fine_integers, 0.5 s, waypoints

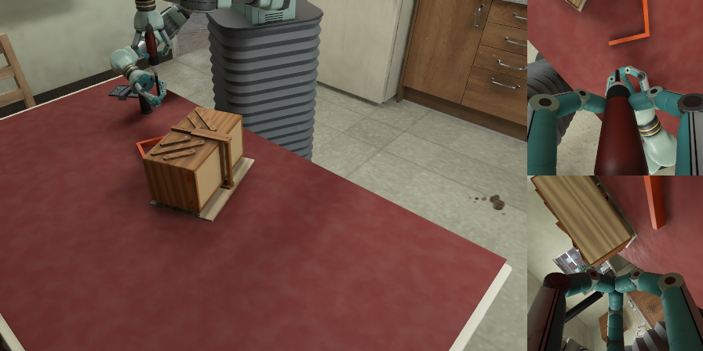R 462 158 130, -37 87 -31, -74 -48 -48, 0, tips 0 -8 132, 7 4 132, -7 4 132. L 454 157 290, 1 3 -100, 93 38 1, 27, tips 0 25 132, 17 -9 131, -17 -9 131. Base. Camera 627 1545 835, -29 -74 -61, -93 38 -1
46159,15795,12959,-19101,6380,9643,0,0,-774,13162,652,390,13208,-651,438,13170,45418,15706,28979,-17495,-25976,-380,2671,0,2544,13174,1695,-926,13115,-1706,-906,13101,0,0,0

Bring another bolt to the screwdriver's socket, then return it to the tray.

46147,15801,13006,-19095,6376,9649,0,0,-541,13040,280,217,12978,-254,137,12968,45401,15732,28806,-18371,-25404,-334,1184,0,1143,12285,-230,160,11322,67,-87,11805,-2,-2,-2
